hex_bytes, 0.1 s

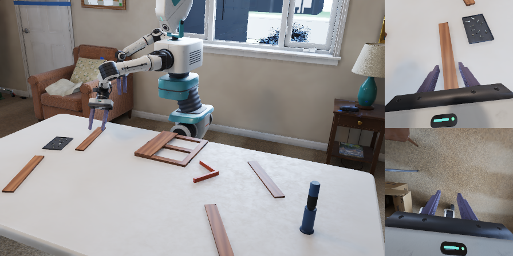R -479 698 2387, 0 100 0, 42 0 91, 53. L -511 733 1785, -8 78 -62, -99 0 14, 62. Base. Camera 767, 1 37 93, 100 -3 0

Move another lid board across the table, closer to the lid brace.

80080080080080080096383F8017AE800800800847800800800
